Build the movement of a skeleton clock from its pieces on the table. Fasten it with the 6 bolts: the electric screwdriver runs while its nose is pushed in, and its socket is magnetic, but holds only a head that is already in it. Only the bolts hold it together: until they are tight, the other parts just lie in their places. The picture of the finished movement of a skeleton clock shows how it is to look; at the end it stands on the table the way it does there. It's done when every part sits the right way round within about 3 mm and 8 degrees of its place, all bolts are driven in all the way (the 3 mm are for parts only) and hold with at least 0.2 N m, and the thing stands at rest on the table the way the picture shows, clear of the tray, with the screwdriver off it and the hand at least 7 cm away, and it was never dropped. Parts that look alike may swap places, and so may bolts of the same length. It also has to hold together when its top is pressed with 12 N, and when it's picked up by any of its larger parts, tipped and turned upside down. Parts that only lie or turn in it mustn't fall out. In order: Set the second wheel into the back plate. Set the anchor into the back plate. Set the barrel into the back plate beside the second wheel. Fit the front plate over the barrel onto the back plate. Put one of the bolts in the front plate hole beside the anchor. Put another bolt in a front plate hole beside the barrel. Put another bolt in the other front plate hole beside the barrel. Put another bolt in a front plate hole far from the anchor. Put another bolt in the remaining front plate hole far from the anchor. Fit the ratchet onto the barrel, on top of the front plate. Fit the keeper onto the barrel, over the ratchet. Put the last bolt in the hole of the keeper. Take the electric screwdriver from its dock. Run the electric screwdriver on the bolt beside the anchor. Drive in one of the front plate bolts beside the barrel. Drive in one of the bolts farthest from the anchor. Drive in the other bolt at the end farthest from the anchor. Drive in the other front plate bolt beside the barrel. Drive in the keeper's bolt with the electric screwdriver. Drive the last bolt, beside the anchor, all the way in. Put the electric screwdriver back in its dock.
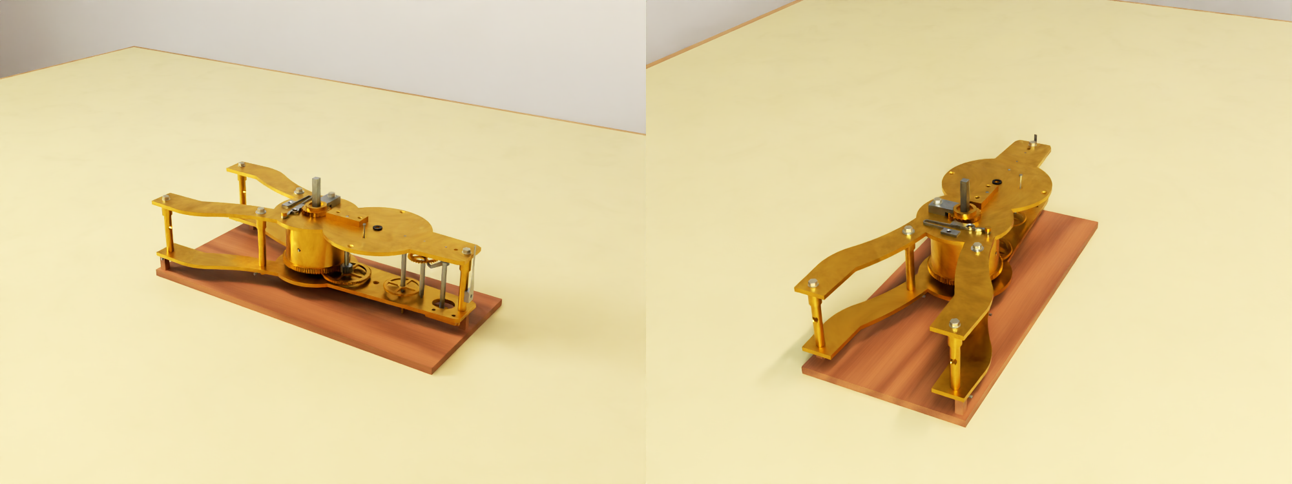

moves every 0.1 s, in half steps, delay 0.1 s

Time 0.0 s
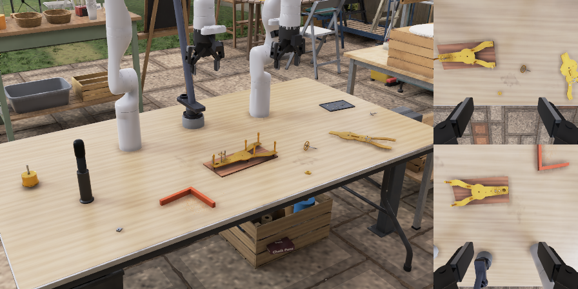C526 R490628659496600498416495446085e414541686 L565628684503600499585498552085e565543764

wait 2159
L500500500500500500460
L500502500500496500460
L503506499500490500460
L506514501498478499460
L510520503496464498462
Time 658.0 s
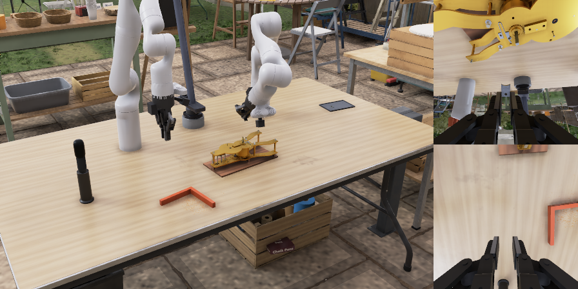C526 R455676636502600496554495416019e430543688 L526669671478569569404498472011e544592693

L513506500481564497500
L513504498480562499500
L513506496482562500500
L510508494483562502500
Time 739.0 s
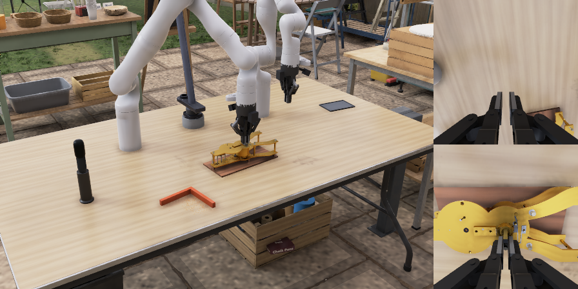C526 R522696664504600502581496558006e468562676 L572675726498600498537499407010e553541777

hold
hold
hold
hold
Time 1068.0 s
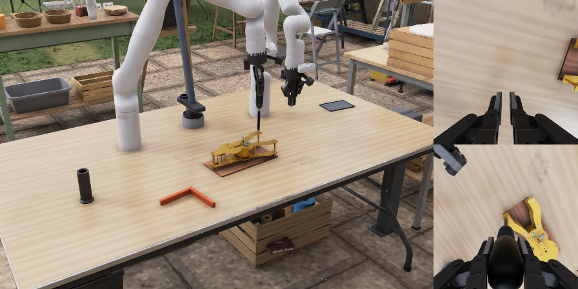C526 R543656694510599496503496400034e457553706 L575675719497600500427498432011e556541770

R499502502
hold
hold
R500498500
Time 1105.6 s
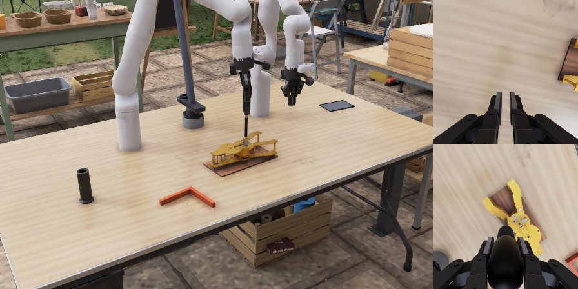C526 R530656677510599496503496400034e448548700 L575675719497600500427498432011e556541770

hold
hold
hold
hold
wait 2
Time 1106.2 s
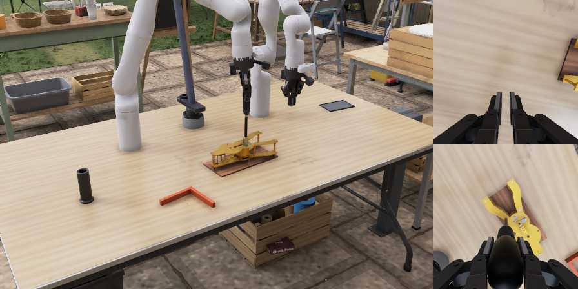C526 R529656677510599496503496400034e448548700 L575675719497600500427498432011e556541770

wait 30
R501498498
hold
R499498497
hold
hold
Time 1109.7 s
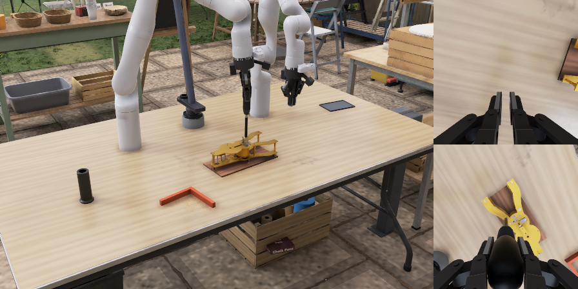C526 R529656677510599496503496400034e448548700 L575675719497600500427498432011e556541770

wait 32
R500500500
R500502500
hold
R498502499
R501502498
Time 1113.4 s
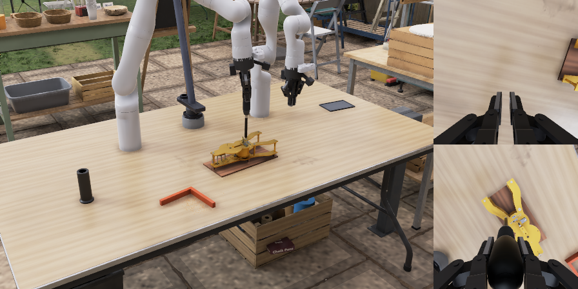C526 R529656677510599496503496400034e448548700 L575675719497600500427498432011e556541770

hold
R501502498
hold
hold
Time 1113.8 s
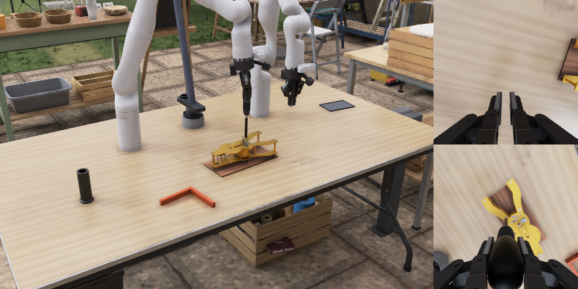C526 R529656677510599497503496400034e448548700 L575675719497600500427498432011e556541770

hold
hold
hold
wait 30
R500498500
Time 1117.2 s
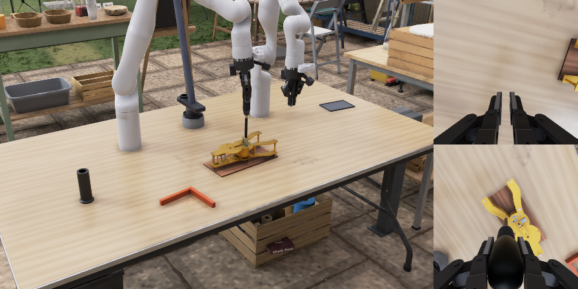C526 R529656677510599497503496400034e448548700 L575675719497600500427498432011e556541770

hold
R500496500
R500494500
hold
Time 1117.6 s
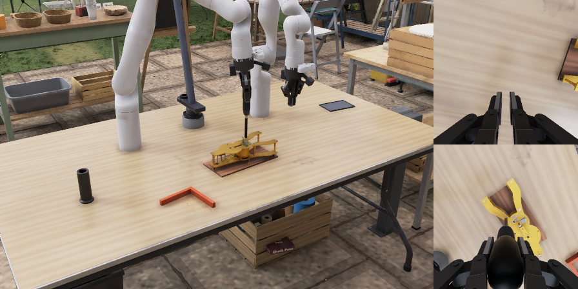C526 R529656677510599497503496400034e448548700 L575675719497600500427498432011e556541770

R502496501
hold
hold
hold
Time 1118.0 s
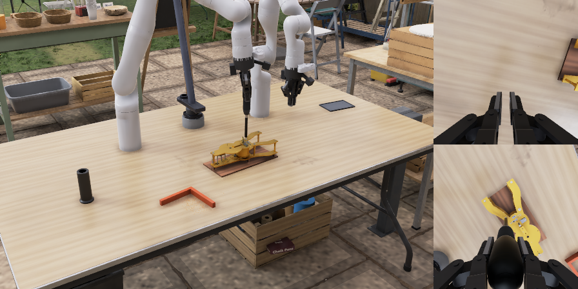C526 R529656677510599497503496400034e448548700 L575675719497600500427498432011e556541770

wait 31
R500500500
R500502500
R498504499
hold
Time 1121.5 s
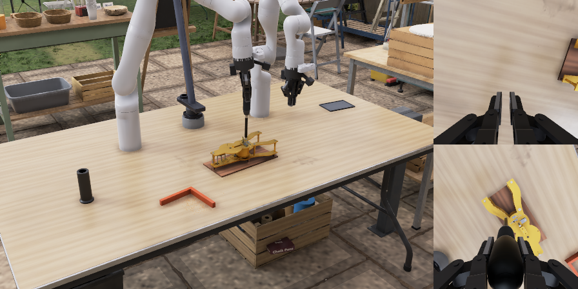C526 R529656677510599496503496400034e448548700 L575675719497600500427498432011e556541770

R501500498
hold
hold
R500500500498500499500
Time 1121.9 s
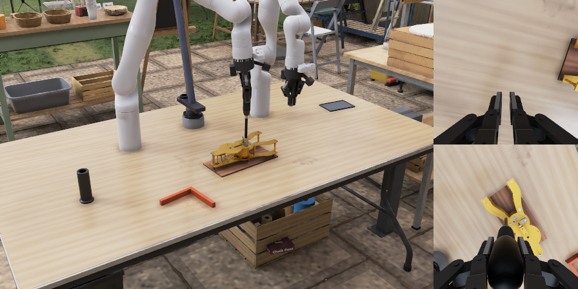C526 R529657677510599497503496400034e448548700 L575675719497600500427498432011e556541770

hold
hold
hold
hold
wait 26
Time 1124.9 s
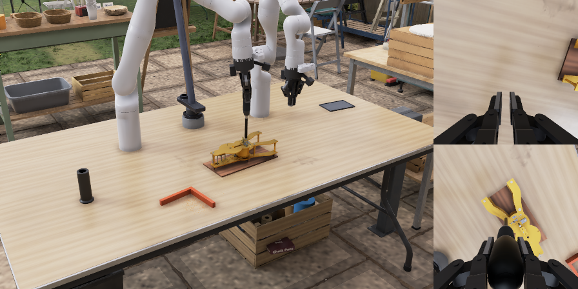C526 R529657677510599497503496400034e448548700 L575675719497600500427498432011e556541770

hold
hold
R500506500
R500508500
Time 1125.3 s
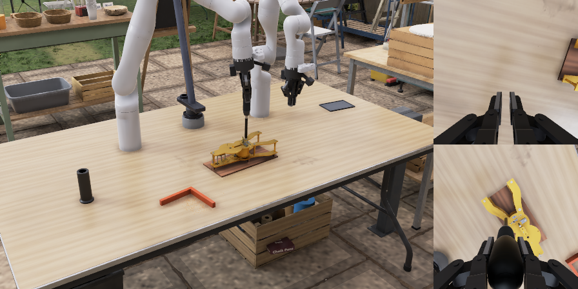C526 R529657677510599497503496400034e448548700 L575675719497600500427498432011e556541770

R500510500
R500510500
R500510500
R500510500
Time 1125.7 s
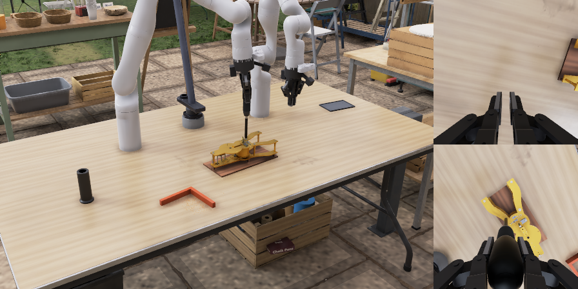C526 R529657677510599497503496400034e448548700 L575675719497600500427498432011e556541770

R501512498
hold
hold
R500512500
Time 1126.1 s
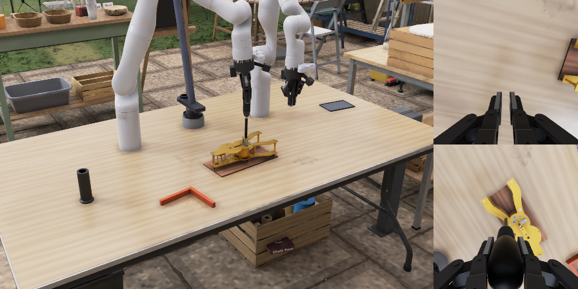C526 R530658677510599497504496400034e449549700 L575675719497600500427498432011e556541770

hold
hold
R500512500
hold
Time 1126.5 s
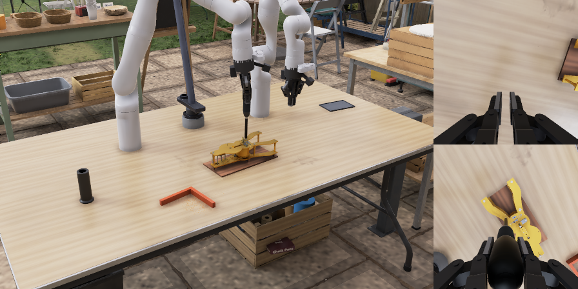C526 R530658677510599497503496400034e449549700 L575675719497600500427498432011e556541770

hold
R498514499
hold
hold
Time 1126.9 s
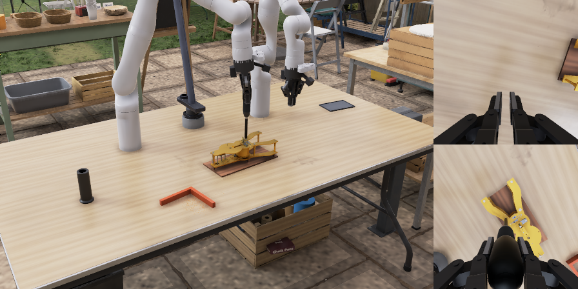C526 R529658677510599497504496400034e449549700 L575675719497600500427498432011e556541770

hold
R500512500
hold
hold
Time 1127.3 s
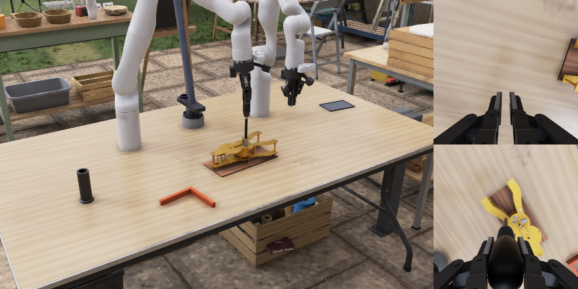C526 R529658677510599497503496400034e449549700 L575675719497600500427498432011e556541770

R500514500
hold
hold
hold
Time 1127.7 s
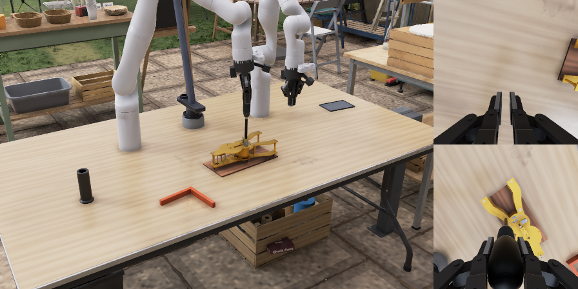C526 R530658677510599497504496400034e449549700 L575675719497600500427498432011e556541770

hold
hold
hold
hold
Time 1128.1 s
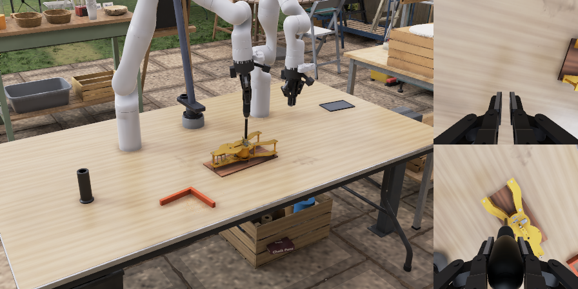C526 R530658677510599497504496400034e449549700 L575675719497600500427498432011e556541770

hold
hold
hold
hold
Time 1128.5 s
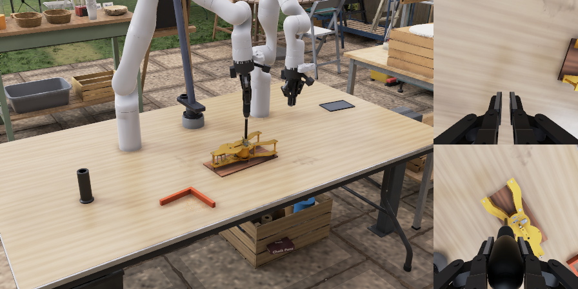C526 R530658677510599497504496400034e449549700 L575675719497600500427498432011e556541770

hold
R500512500
hold
R500514500
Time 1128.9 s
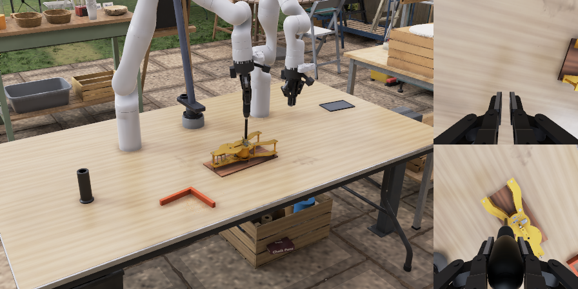C526 R530659677510599497503496400034e449549700 L575675719497600500427498432011e556541770

hold
hold
hold
hold
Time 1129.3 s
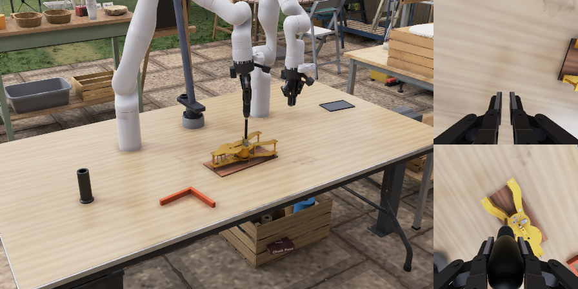C526 R530659677510599497504496400034e449549700 L575675719497600500427498432011e556541770

hold
R498514499
hold
hold
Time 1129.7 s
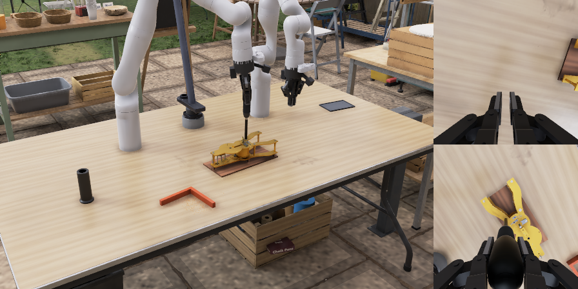C526 R529659677510599497504496400034e449549700 L575675719497600500427498432011e556541770

hold
hold
hold
hold
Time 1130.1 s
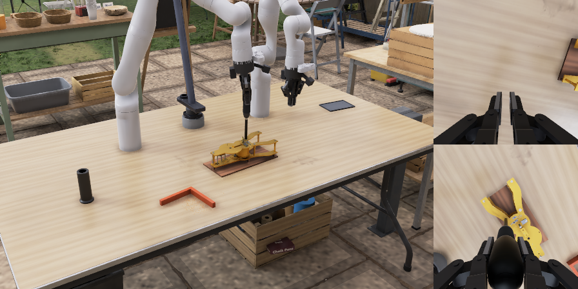C526 R529659677510599497504496400034e449549700 L575675719497600500427498432011e556541770

hold
hold
hold
hold
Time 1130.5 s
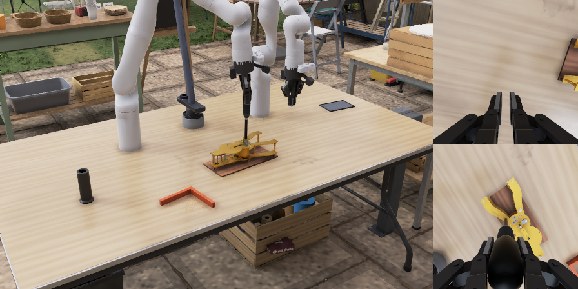C526 R529659677510599497504496400034e449549700 L575675719497600500427498432011e556541770

R500514500
hold
hold
hold
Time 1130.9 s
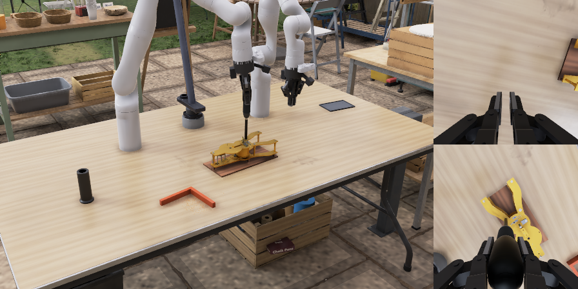C526 R530659677510599497504496400034e449549700 L575675719497600500427498432011e556541770

hold
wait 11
Re502500492
hold
hold
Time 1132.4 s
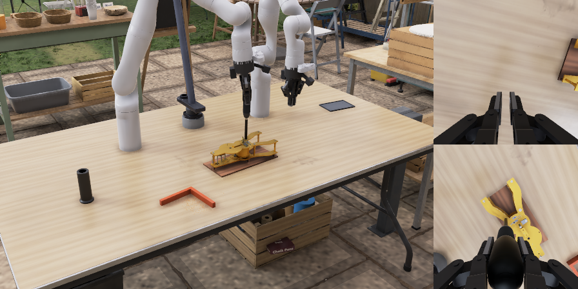C526 R530659677510599496504496400034e449549699 L575675719497600500427498432011e556541770

hold
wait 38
R500510500
R499502502
R497492501
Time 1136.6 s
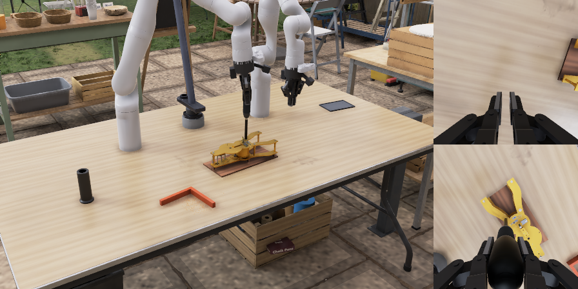C526 R530659677510599497503496400034e448548698 L575675719497600500427498432011e556541770

R498478499
R498464495
R500450482
R501454469
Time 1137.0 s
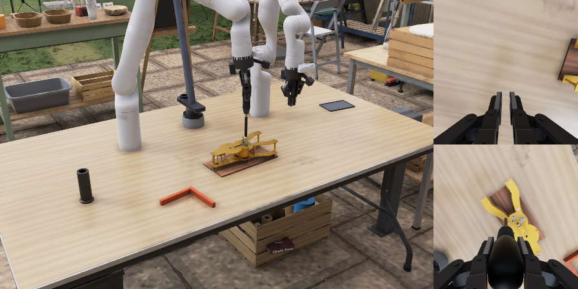C526 R529652675511599496504495400034e446547698 L575675719497600500427498432011e556541770

R500464448
R500474439
R499486445
R498494461
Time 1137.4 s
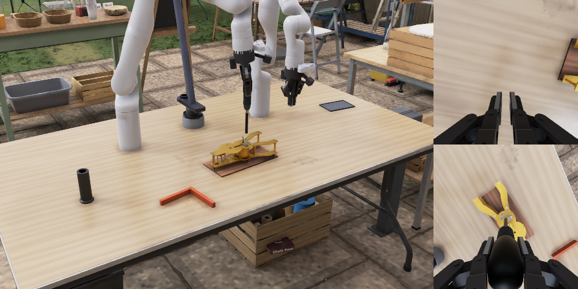C526 R529647664510599496504496400034e447548695 L575675719497600500427498432011e556541770

R499496481498500499500
hold
hold
R502496501
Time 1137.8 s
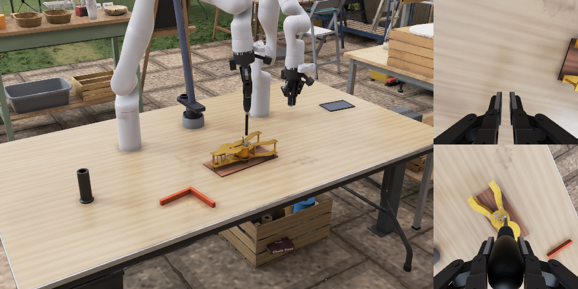C526 R529646661511599495503495400034e447548694 L575675719497600500427498432011e556541770

hold
hold
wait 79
R500502500
R500508500
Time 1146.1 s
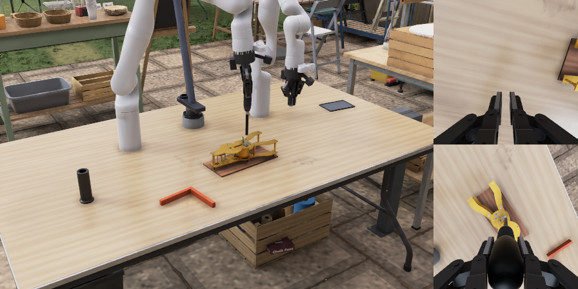C526 R529646661511599495503495400034e448548694 L575675719497600500427498432011e556541770

R500518500501500498500
R501528498
R499528497
R500522500
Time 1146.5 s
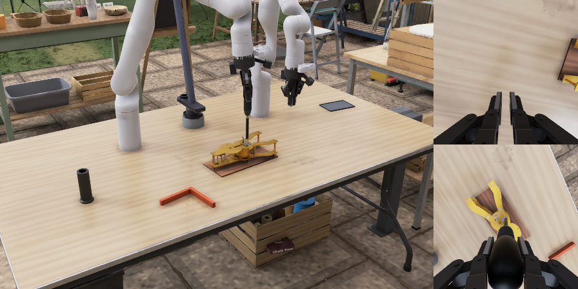C526 R529651661512599496503495400034e448548694 L575675719497600500427498432011e556541770

R500512500
R499506502
R497502501
hold
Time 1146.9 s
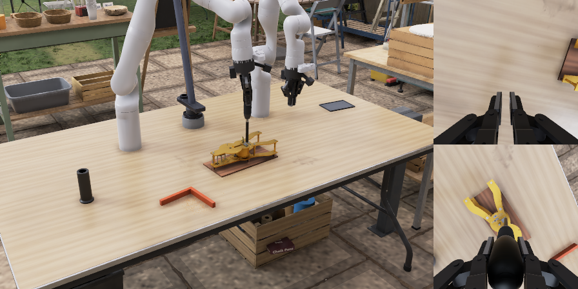C526 R529654661511599496503495400034e449549693 L575675719497600500427498432011e556541770

R500498500
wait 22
R499500502
hold
hold
hold
